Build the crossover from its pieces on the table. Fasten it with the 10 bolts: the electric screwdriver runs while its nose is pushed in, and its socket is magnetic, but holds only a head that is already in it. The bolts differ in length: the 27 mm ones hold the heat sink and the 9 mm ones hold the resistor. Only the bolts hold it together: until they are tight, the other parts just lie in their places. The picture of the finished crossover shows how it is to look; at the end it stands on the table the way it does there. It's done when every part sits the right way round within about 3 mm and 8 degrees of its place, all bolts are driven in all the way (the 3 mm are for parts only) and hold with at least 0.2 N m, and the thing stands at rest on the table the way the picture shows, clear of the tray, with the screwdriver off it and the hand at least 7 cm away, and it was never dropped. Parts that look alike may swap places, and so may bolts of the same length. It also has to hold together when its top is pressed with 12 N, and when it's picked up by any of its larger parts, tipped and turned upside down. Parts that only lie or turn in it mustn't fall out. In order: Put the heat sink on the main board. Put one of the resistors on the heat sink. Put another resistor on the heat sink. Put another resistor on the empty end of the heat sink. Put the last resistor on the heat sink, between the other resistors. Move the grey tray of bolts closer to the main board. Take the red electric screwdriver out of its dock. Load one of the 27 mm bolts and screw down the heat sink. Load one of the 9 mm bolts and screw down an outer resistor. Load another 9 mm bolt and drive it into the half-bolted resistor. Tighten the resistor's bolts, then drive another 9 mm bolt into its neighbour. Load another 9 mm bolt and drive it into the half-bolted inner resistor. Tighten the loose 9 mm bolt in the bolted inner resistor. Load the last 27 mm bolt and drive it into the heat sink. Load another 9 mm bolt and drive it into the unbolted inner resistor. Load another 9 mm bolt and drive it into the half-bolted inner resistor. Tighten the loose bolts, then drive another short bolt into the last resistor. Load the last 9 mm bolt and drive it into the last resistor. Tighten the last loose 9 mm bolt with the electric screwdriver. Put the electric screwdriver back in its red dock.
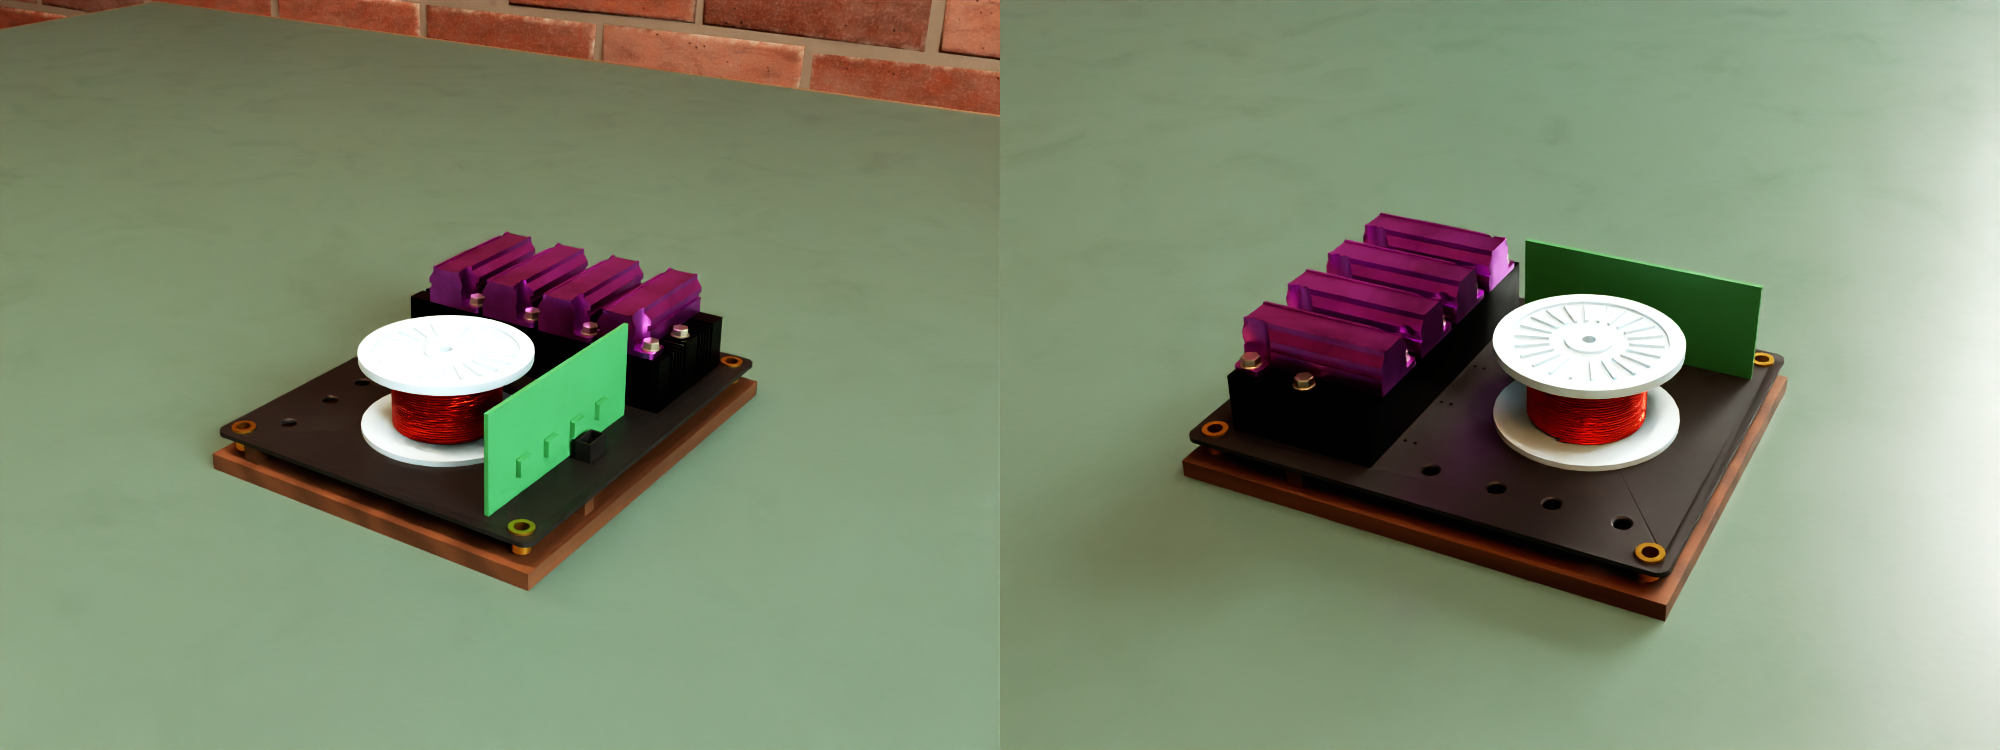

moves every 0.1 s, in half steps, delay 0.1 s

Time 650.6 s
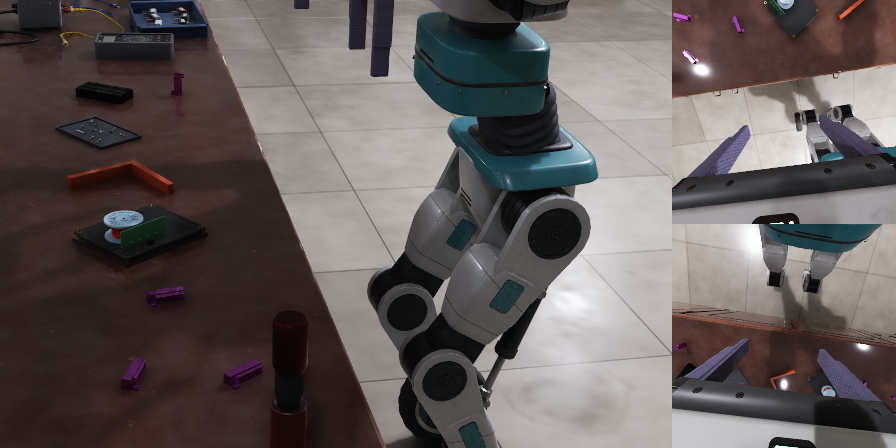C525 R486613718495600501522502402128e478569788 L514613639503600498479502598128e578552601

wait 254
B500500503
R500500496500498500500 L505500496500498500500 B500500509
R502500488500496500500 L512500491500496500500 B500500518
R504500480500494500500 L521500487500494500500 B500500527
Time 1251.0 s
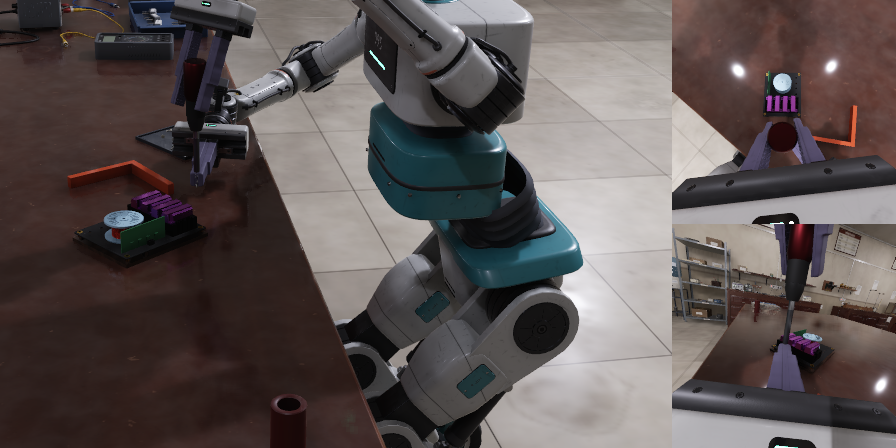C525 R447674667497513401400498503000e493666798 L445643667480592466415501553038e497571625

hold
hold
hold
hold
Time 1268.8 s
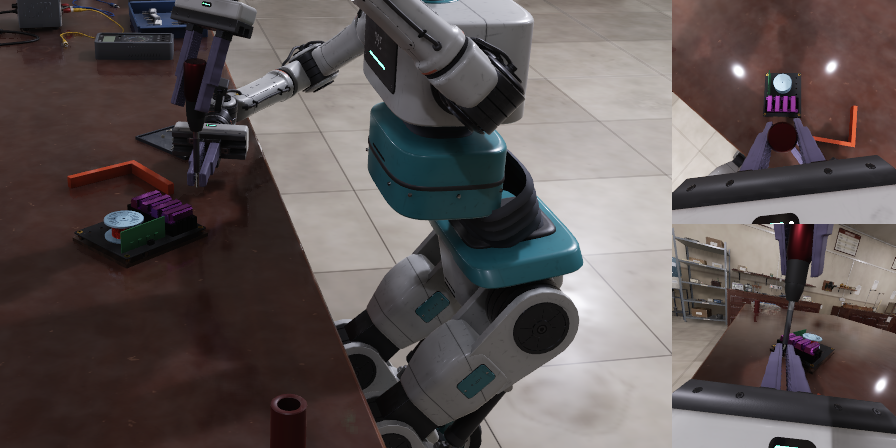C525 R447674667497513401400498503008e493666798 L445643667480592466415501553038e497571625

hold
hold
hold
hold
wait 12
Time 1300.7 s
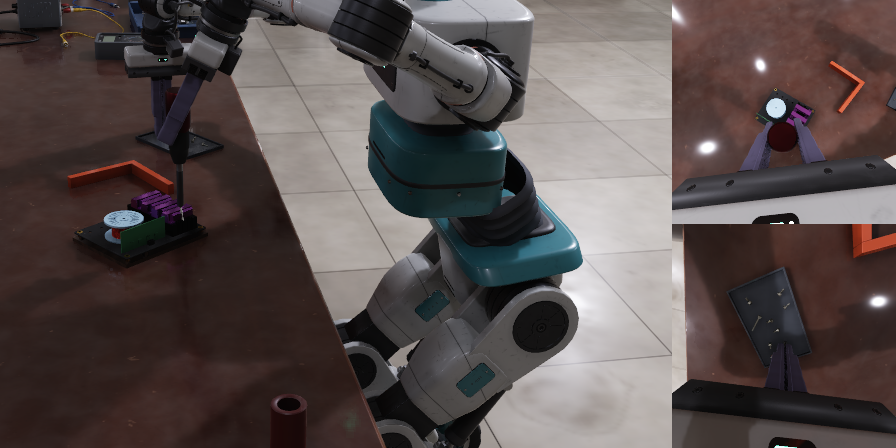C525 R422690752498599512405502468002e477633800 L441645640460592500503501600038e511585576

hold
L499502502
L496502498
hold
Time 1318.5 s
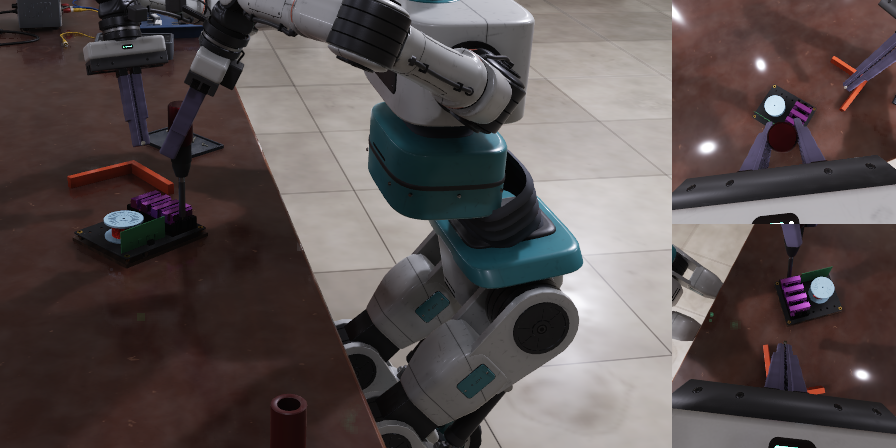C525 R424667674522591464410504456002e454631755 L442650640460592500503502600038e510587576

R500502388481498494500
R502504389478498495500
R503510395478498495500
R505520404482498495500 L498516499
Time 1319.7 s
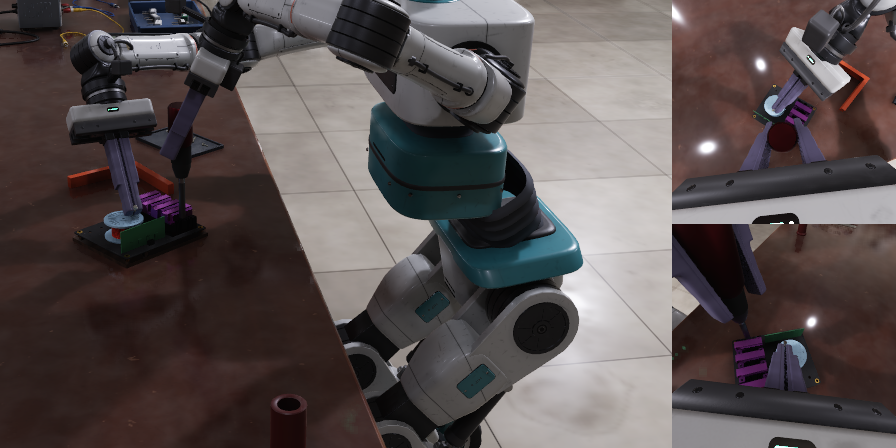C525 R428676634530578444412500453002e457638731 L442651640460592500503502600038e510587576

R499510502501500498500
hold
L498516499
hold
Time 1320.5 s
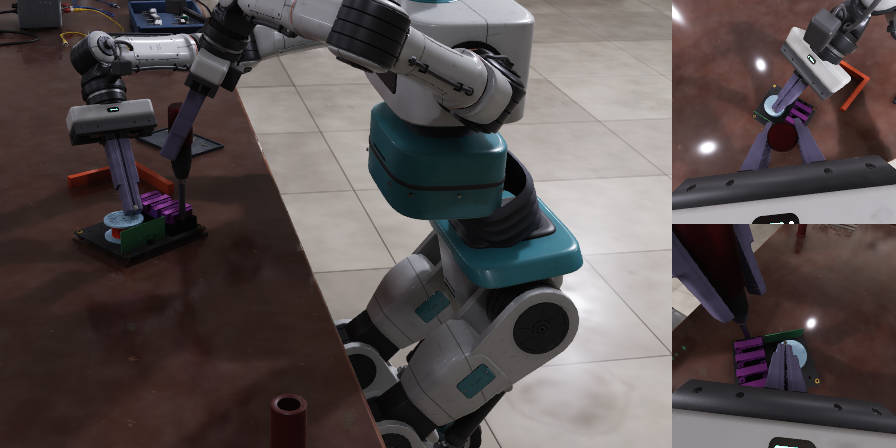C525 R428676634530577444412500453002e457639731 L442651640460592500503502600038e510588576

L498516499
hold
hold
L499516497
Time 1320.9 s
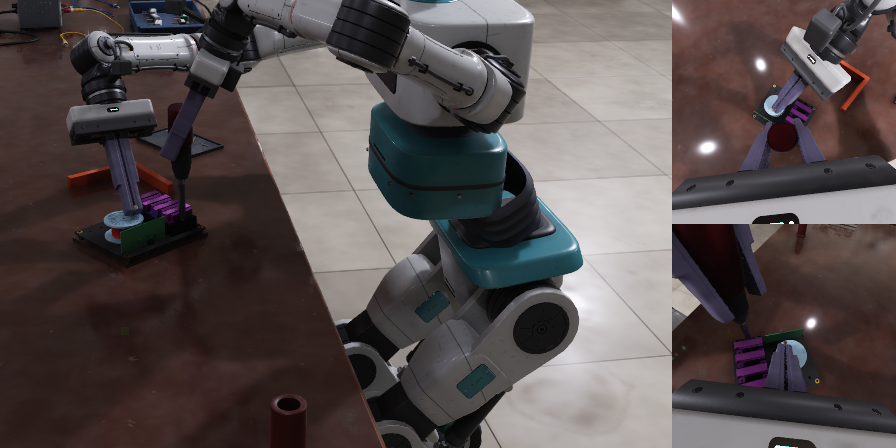C525 R428676634530577444412500453002e457639731 L442651640460592500503502600038e510588576

hold
hold
L498516499
hold
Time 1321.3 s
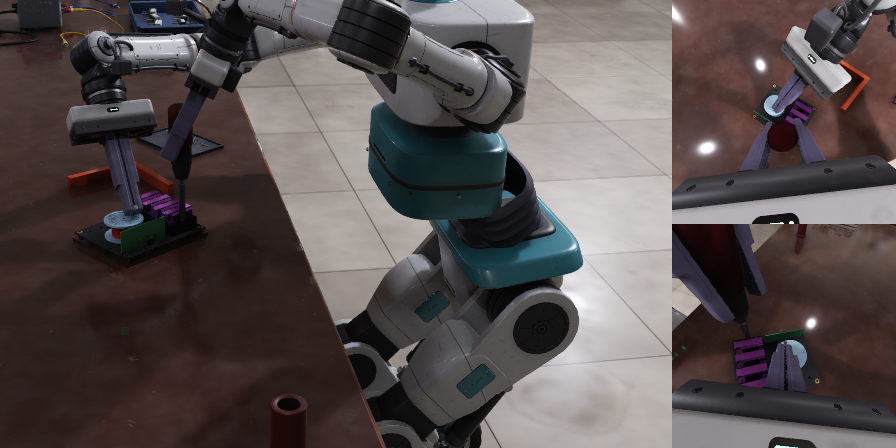C525 R428676634530577444412500453002e457639731 L442651640460591500503501600038e510588576

L498516499
hold
hold
L498516499
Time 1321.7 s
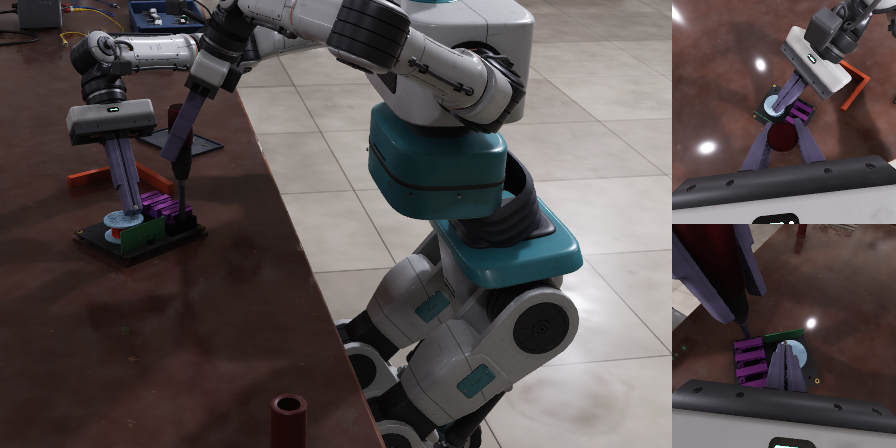C525 R428676634530577444412500453002e457639731 L442652640460592500503502600038e510588576

hold
hold
hold
L498516499
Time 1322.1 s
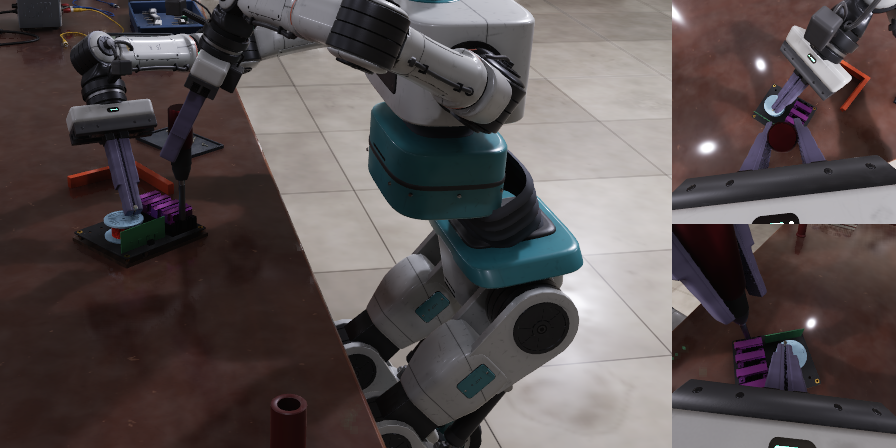C525 R428676634530577444412500453002e457639731 L442652640460592500503502600038e510588576

hold
hold
hold
hold
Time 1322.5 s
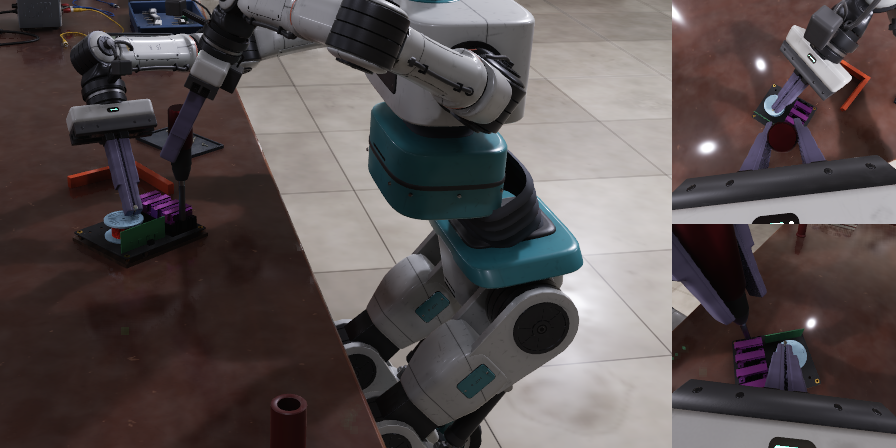C525 R428676634530577444412500453002e457639731 L442652640460592500503502600037e509588576

hold
hold
hold
hold
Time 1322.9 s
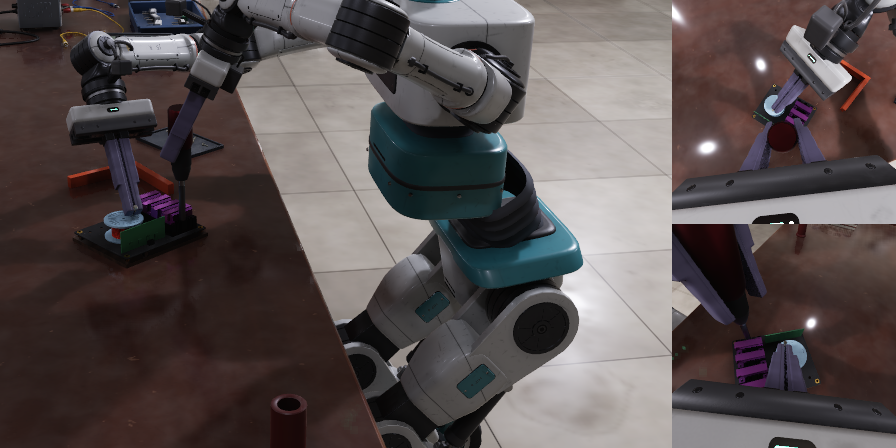C525 R428676634530577444412500453002e457639731 L442652640460592500503502600037e509588576

hold
hold
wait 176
L499514497
L499506497
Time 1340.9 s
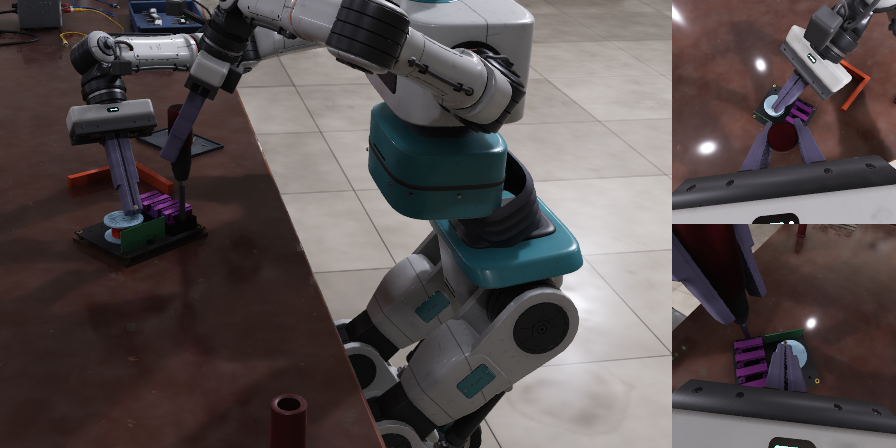C525 R428676634530577444412500453002e457639731 L442652640460591500503502600037e509588576

L502496496
L503476495
L504454497498502499500
R496502507 L505428507496508498500
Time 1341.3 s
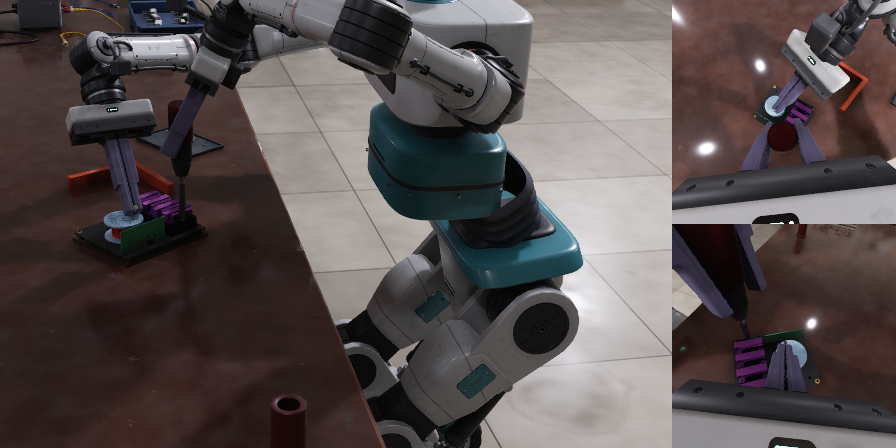C525 R428676634531577444412500453002e457639731 L442648639459591500504501600037e511588575

R495490513 L504428525499514497500e504470518
R491466520500500500500 L503438549501520498500
R494444527495498497500 L503448570500526500500
R513444546480492487500 L504462580500530500500
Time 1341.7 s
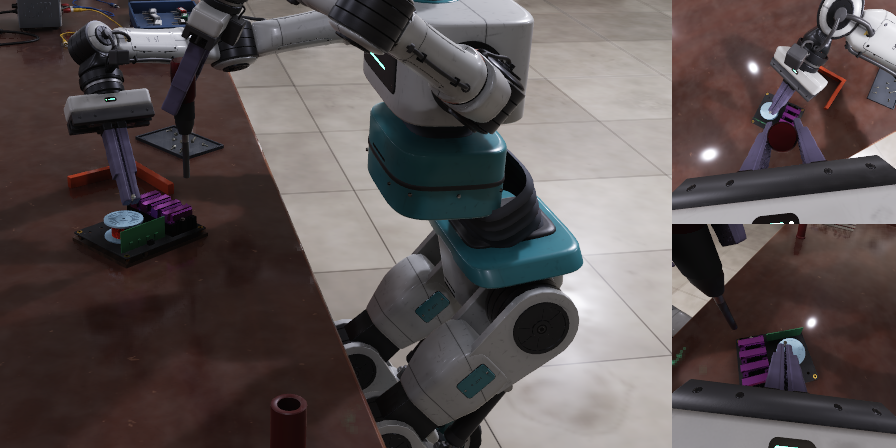C525 R427671637530577444412500453002e456637733 L443634647461592505516502599037e511582579

R534456562467486477500 L505472583500532500500
R550486571460482473500 L505486587501532503500e473492540
R561516572460482473500 L504502580501530503500
R561536572463486475500 L502522554502524501500
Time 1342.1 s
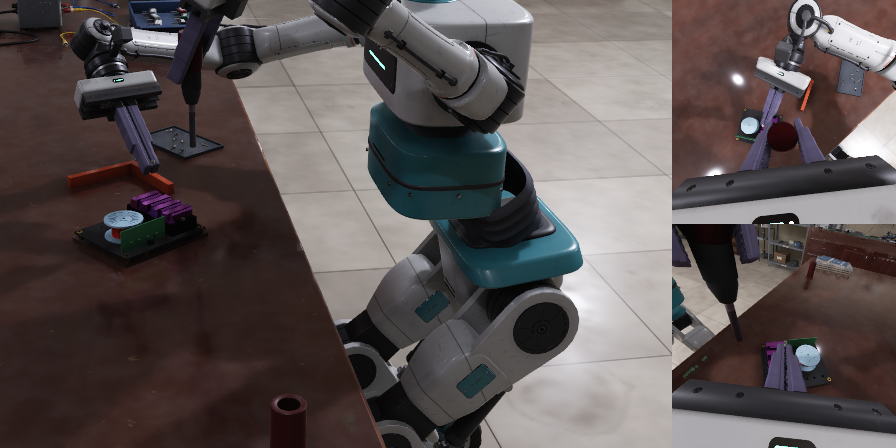C525 R435664651547556431417501444002e457644747 L444629665463592514539502592037e505579588

R555542567468488480500 L502534529502516501500
R547542556476490485500 L503532511
R538536544485492490500 L503520504
R522526530492496493500
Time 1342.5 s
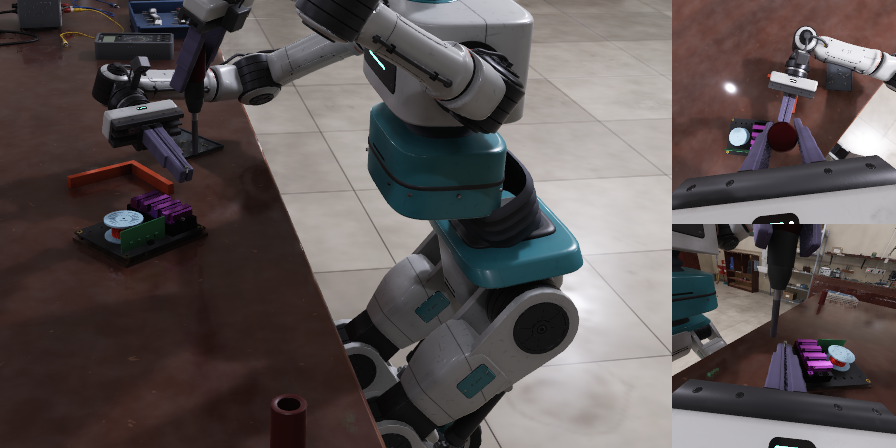C525 R446672665558533426422499438002e465661760 L444636671464592518548502587037e501582591

R513514518 L501502498
R507506508
L500498500
hold
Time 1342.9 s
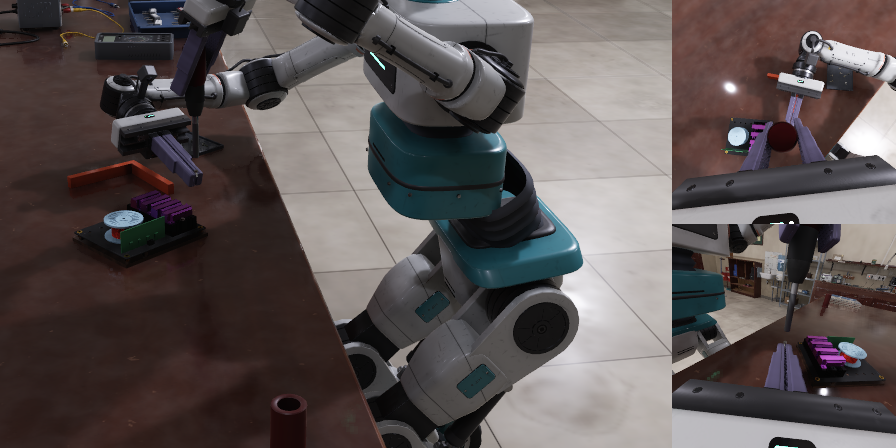C525 R448675668560530426422499437002e468665764 L444636671464592518548502588037e500583590

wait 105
L500500500
L503506499
L503514499
L501520498
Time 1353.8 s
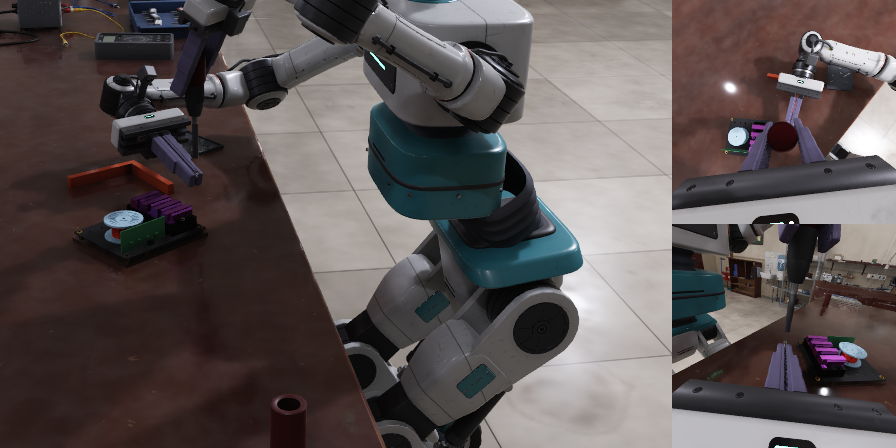C525 R448675668560530426422499437002e468665764 L444637671464592518548502588037e500583590

L501522498e499504497
L503516499
L501508498
hold
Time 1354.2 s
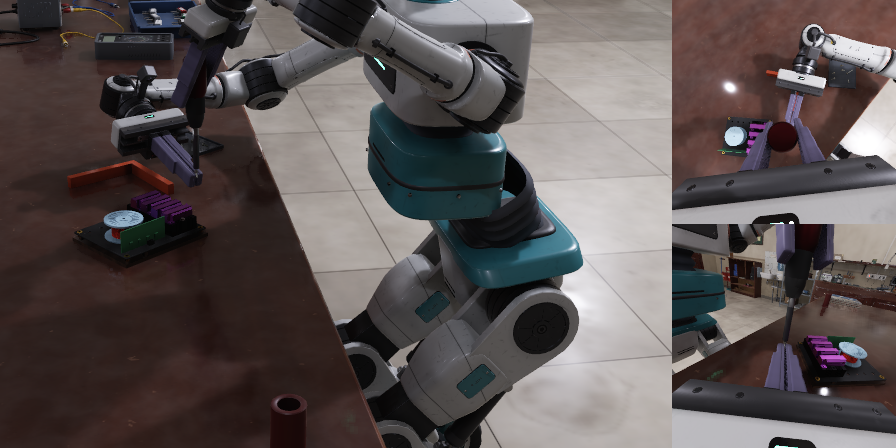C525 R448675668560530426422499437002e468665764 L444641671464592518548502588037e500584590

L498500499
L499500497
L502500496
L503500499500498500500
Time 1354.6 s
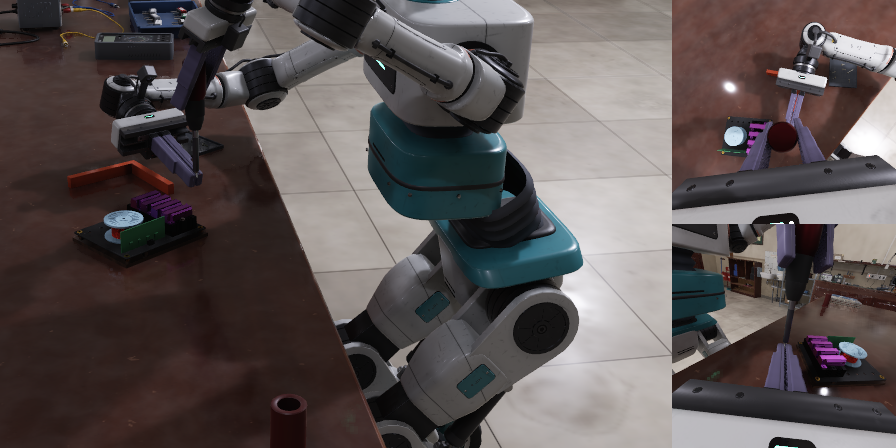C525 R448675668560531426422499437002e468665764 L444642671464592518548502588037e500585589

R502498501498500499500 L504500502498494499500
L501500503498492499500
L497500501500488500500
L496502495501484498500
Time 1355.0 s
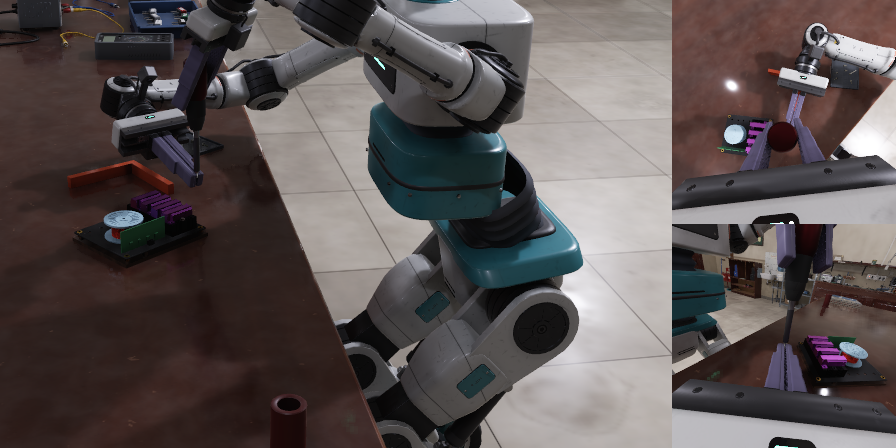C525 R448675669560530426422499437002e469665764 L444642671463592516545502589037e500584590

L494502494500480500500
R500498500 L498502492500474500500
L499500493499470502500
L502500492499466502500e504474525
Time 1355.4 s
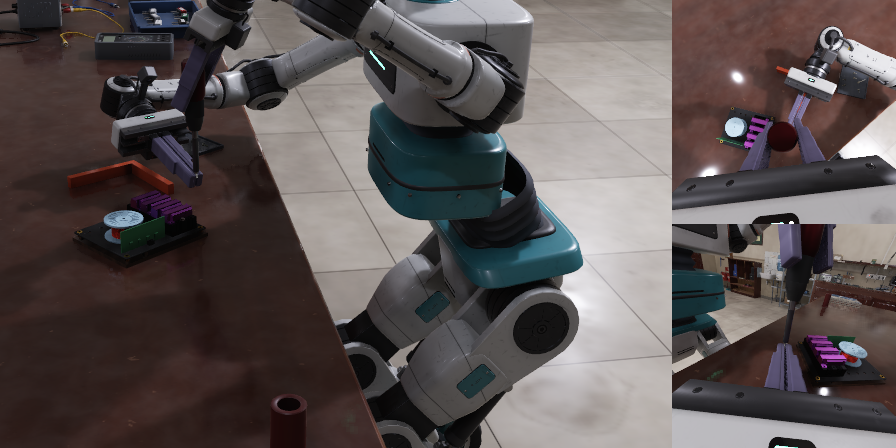C525 R448675668560530426422499437002e468665764 L444642670462592510527501596037e500581594

L503500495499462502500
L502502496497462501500
L499502497498464499500
L498502495500462500500
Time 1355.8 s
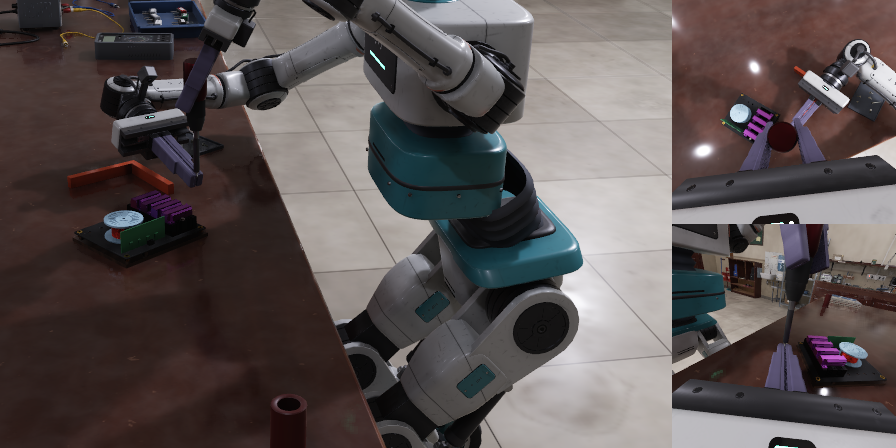C525 R448675668560530426422499437001e469665764 L444642669460592500503502600037e500576599

L498500492500462500500
L499500493500464500500
L500500491500464500500e502486533
L502500492499462502500
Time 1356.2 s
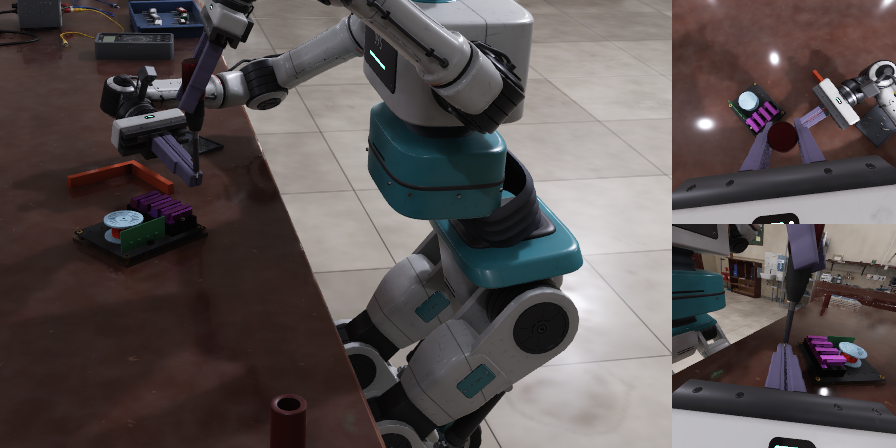C525 R448675668560530426422499437001e468665764 L444643668462592489474501597037e499574606

L504498493499462502500
L503498495497462501500
L503498495497462501500
L505498496499464502500
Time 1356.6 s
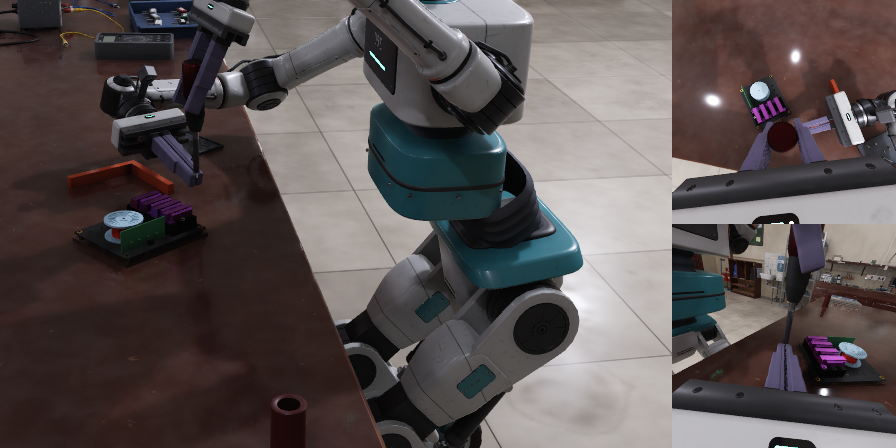C525 R448675668560530426422499437002e468665764 L444643667467592478447501585037e499572614

L503500495500464500500
L503498495500462500500
L505498496497462501500
L506498497497464501500
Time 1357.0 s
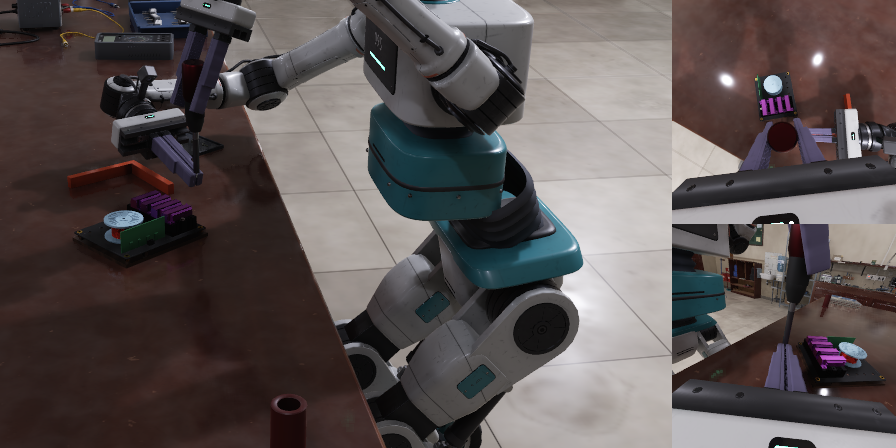C525 R448675668560530426422499437002e468665764 L445643667477592469422502563037e497572622

L505498496499470502500e500498525
L501500498499492502500
L498498499500508500500
L498498499498508499500
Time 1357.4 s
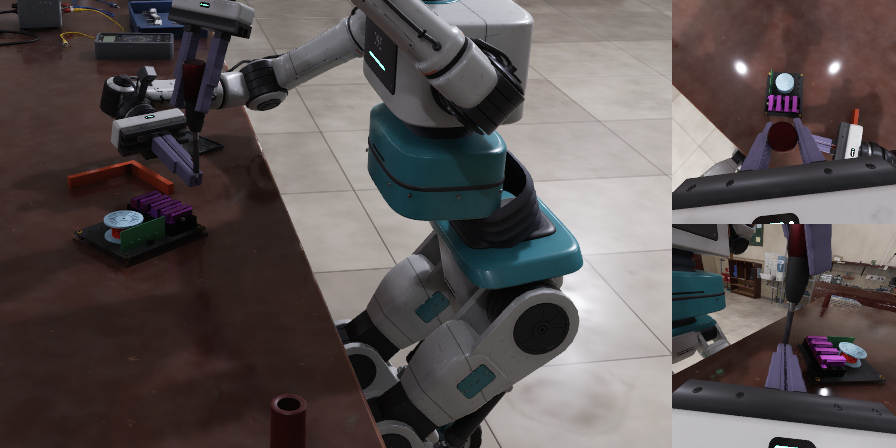C525 R448675668560530426422499437001e468665764 L445643667481592466414501551037e497572624

hold
hold
L501498498
L501498498499500502500
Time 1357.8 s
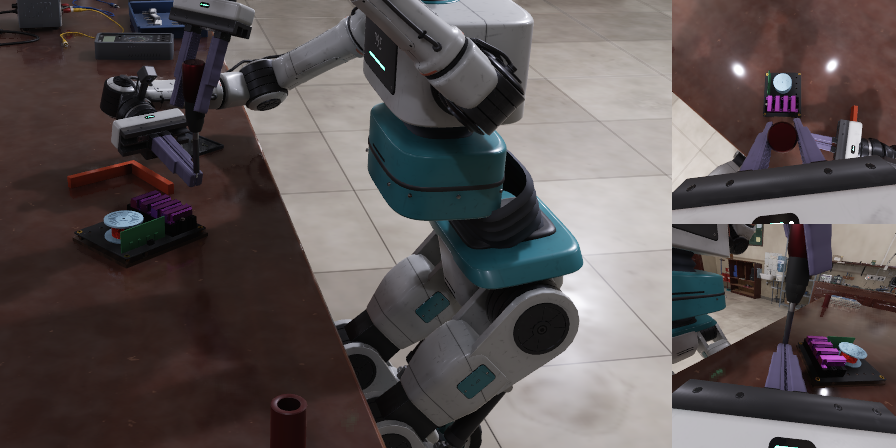C525 R448675668560530426422499437001e468665764 L445643667481592466415502553037e497572624

hold
hold
hold
hold
hold
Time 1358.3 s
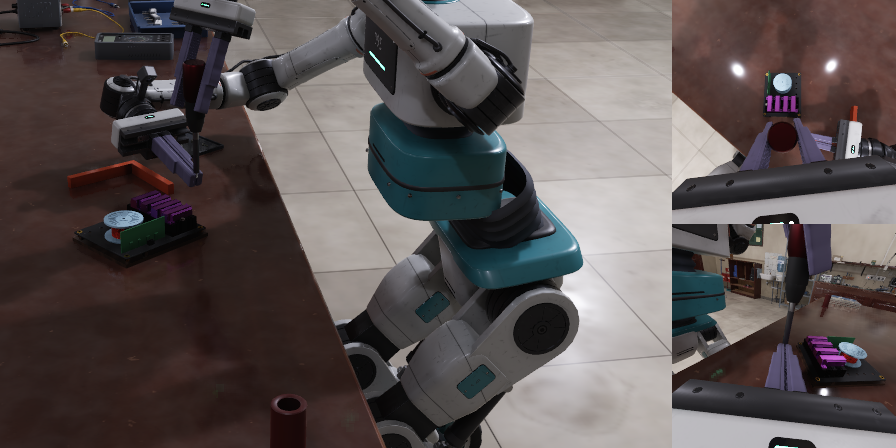C525 R448675668560530426422499437001e468665764 L445643666480592466415501553037e497572624

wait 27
R500502500499500502515
R500502500499500502508
hold
hold
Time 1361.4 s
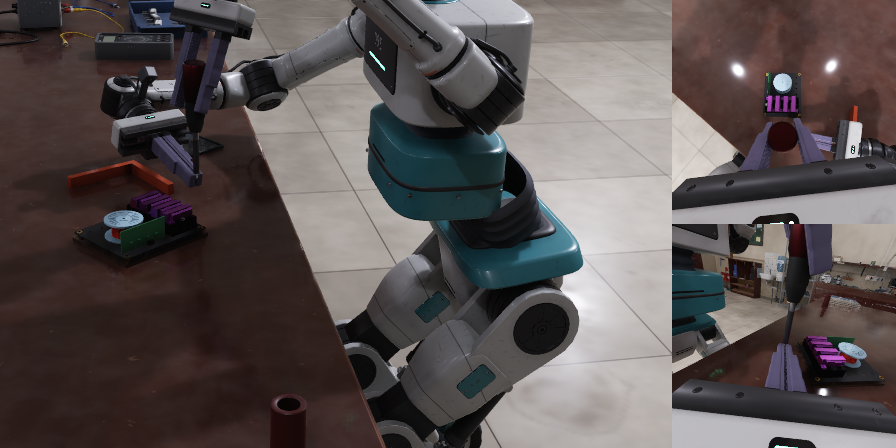C525 R448675668560530425422498437001e469665764 L445643666480592466415501553037e497572624

hold
hold
hold
hold
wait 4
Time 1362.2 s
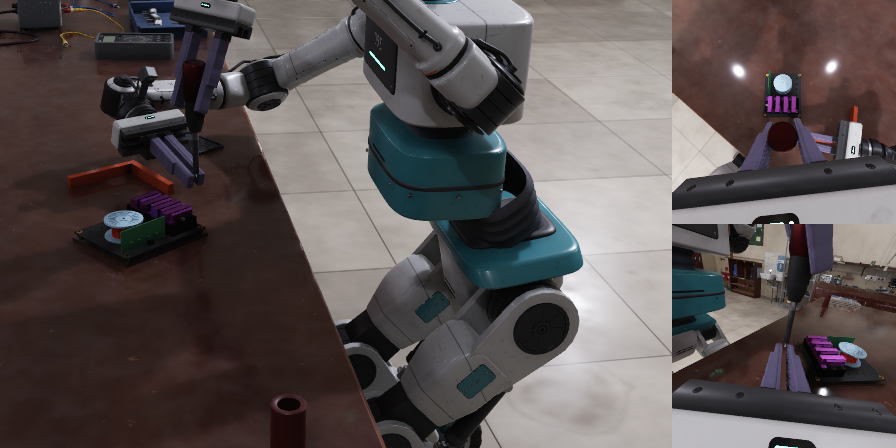C525 R448675668560530425422498437009e469665764 L445643666480592466415501553037e497571624

hold
hold
hold
hold
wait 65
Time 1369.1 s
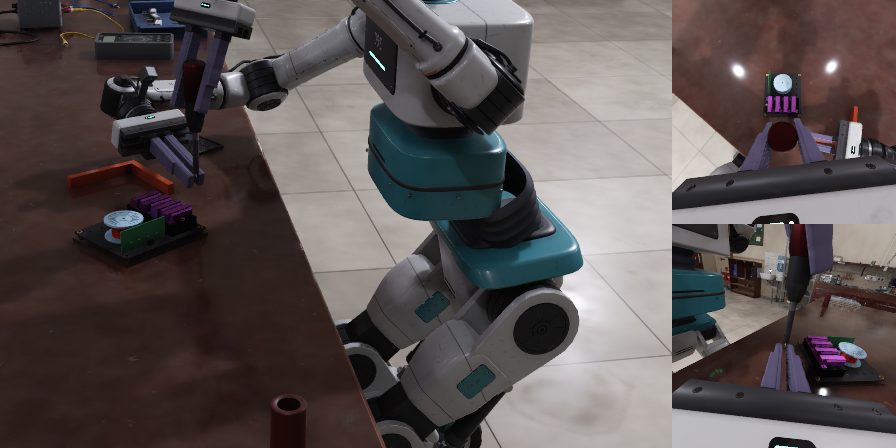C525 R448675668560530425422498437009e469665764 L445643666480592466415501553037e497571624

hold
hold
hold
hold
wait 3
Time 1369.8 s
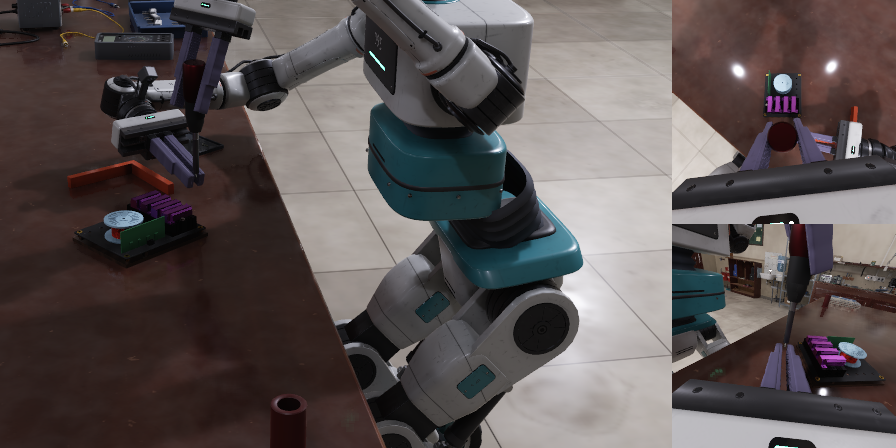C525 R448675668560530425422498437009e469665764 L445643666480592466415501553037e497571624

hold
hold
hold
hold
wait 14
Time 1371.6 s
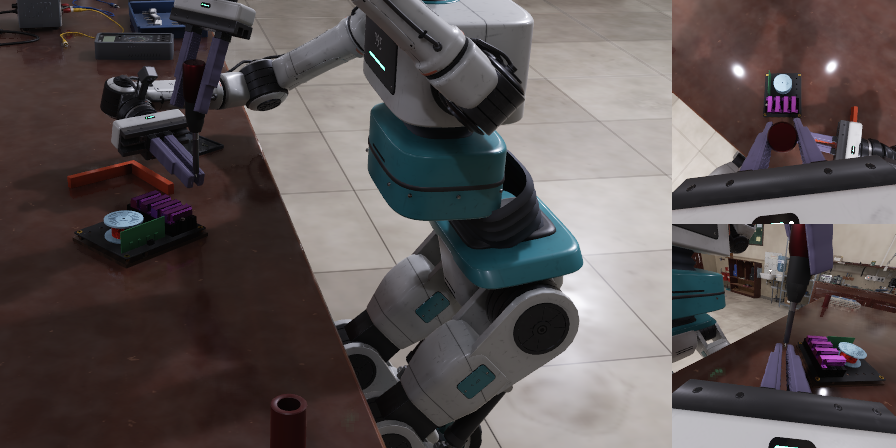C525 R448675668560530425422498437009e469665764 L445643666480592466415501553037e497571624

hold
hold
hold
hold
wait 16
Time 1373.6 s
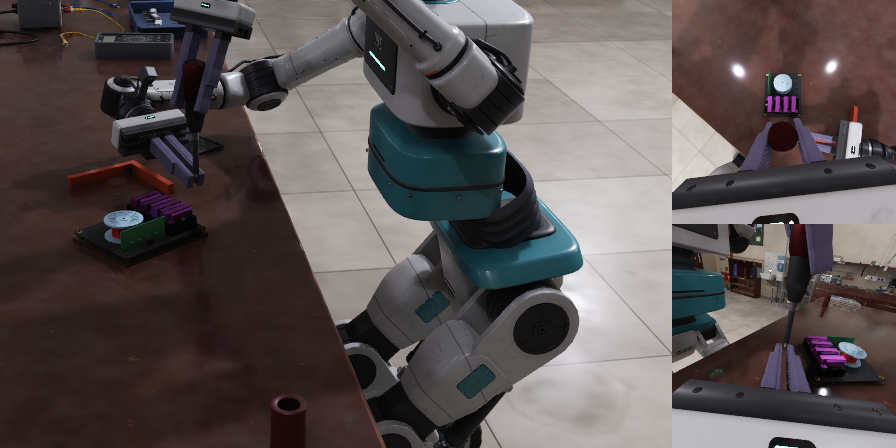C525 R448675668560530425422498437009e469665764 L445643666480592466415501553037e497571624

hold
hold
hold
hold
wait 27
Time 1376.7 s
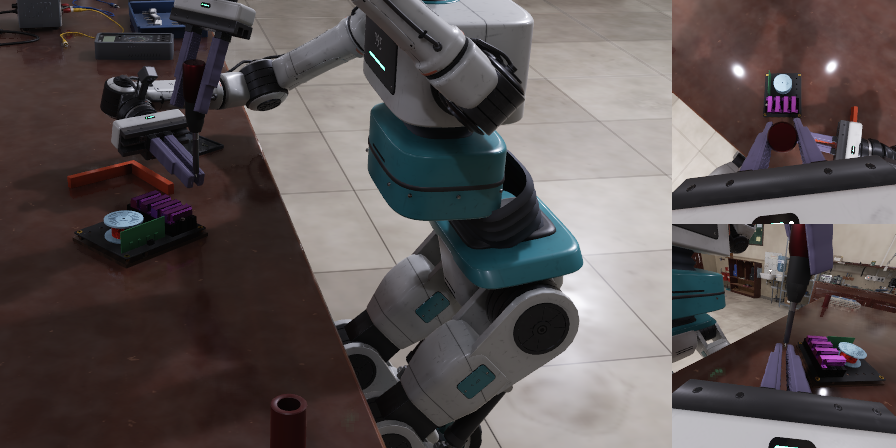C525 R448675668560530425422498437009e469665764 L445643666480592466415501553037e497571624

hold
hold
hold
hold
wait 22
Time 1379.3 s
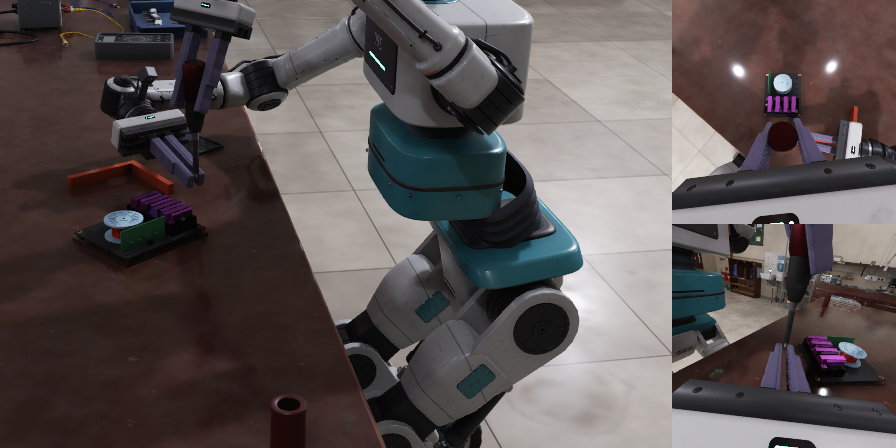C525 R448675668560530425422498437009e469665764 L445643666480592466415501553037e497571624

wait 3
R497498505 L500494500
R491494513 L500484500
R483490527510502494500 L498474492501510498500
R475486546524506486500 L494466481502526496500
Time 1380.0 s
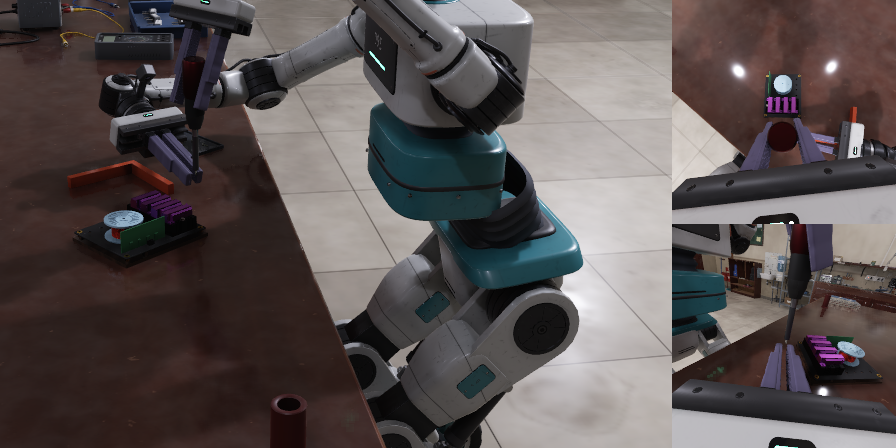C525 R447674671560530426422500437009e468665764 L445641666480592466416502554037e498571624

R478486561540512477500 L489472466504544497500
R486488570558520466500 L484484450503558499500
R494490572568526460500 L483500440501566498500e525512393
R499492572571532459500 L485512439500568500500
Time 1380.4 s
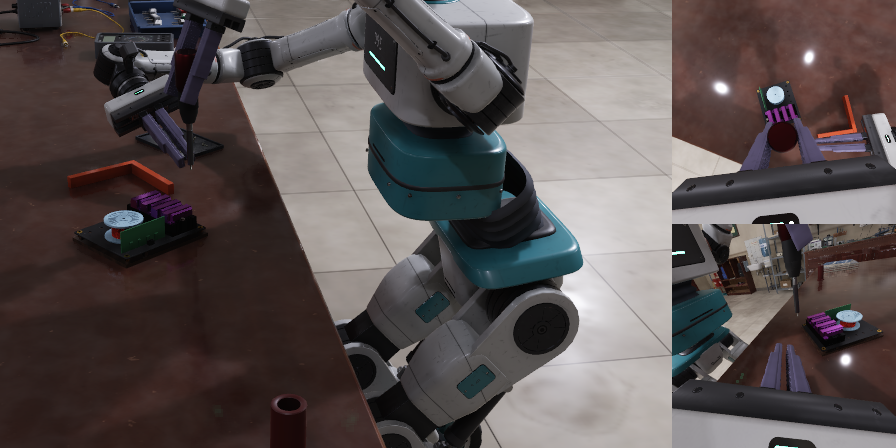C525 R442672685559546433420543459009e466654775 L442637655469593479447501585037e502571603

R502494572570536461500 L488526452498556504500
R504496571569540462500 L492540468498540504500
R504496571568544467500 L496540486497522501500
R505494569567548469500 L499528497498508499500
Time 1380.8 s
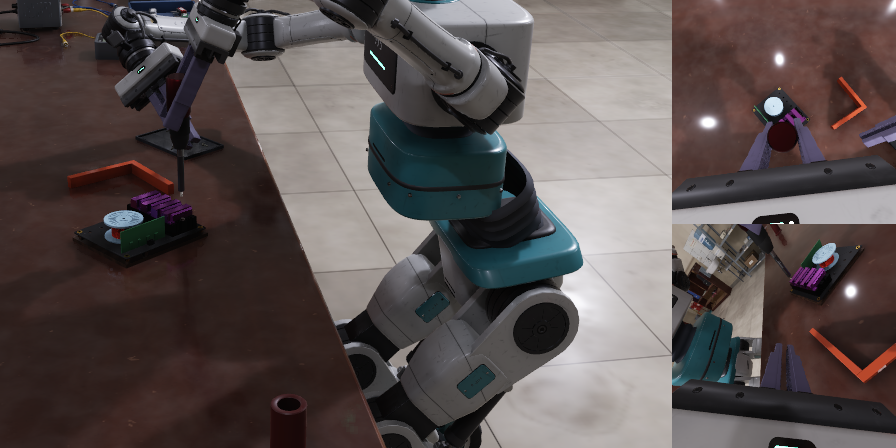C525 R441672701554563444432572515009e468644786 L440645647462592490477501597037e505578588

R506494567564552471500 L502514501
R505496566562556475500 L502504501500500500500
R507496566563560477500
R512500566561562481500
